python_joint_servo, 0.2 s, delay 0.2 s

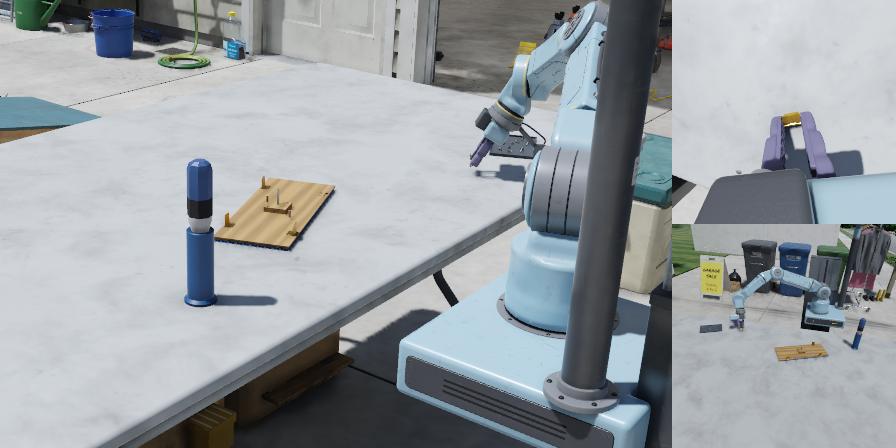R joints 72 67 30 61 -16 64 -108, 489 -523 33, 41 24 -88, 52 -86 1, 17. Torso joints 458. Base. Camera -468 1252 680, 55 -75 -37, -80 -60 4
arm.servo_j([1.250, 1.166, 0.527, 1.070, -0.287, 1.118, -1.880])
arm.gripper.move(0.017)
torso.move(0.458)
base.move(0.000, 0.000, 0.000)

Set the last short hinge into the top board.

arm.servo_j([1.335, 1.229, 0.626, 1.078, -0.206, 1.092, -1.963])
arm.gripper.move(0.011)
